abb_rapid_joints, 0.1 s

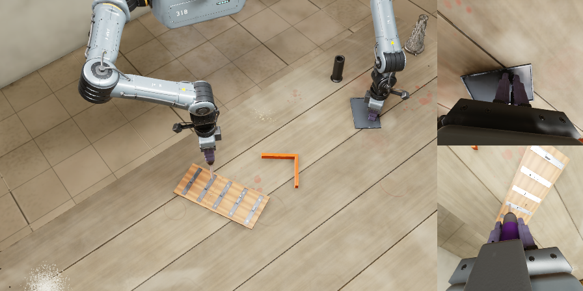R joints 89 24 -115 108 -66 -8 93, 399 -101 175, 0 1 -100, 98 -18 0, 34. L joints 45 73 -89 81 -46 -6 -33, 333 544 18, 0 0 -100, 78 -62 0, 10. Torso joints 672. Base. Camera 1356 -250 1563, -57 11 -81, 28 96 -7
T_ROB_R: MoveAbsJ [89.4,24.2,-114.8,108.3,-65.7,-8.3,92.5], vmax, fine, tool0;
T_ROB_R: g_MoveTo 33.7;
T_ROB_L: MoveAbsJ [44.6,73.1,-88.8,81.2,-46.3,-5.9,-33.0], vmax, fine, tool0;
T_ROB_L: g_MoveTo 10.4;
Set_torso [671.9];
Set_base [0.0,0.0,0.0];

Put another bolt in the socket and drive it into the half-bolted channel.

T_ROB_R: MoveAbsJ [89.4,24.1,-114.8,108.1,-65.7,-8.2,92.4], vmax, fine, tool0;
T_ROB_R: g_MoveTo 0.0;
Set_base [0.1,-0.1,0.0];
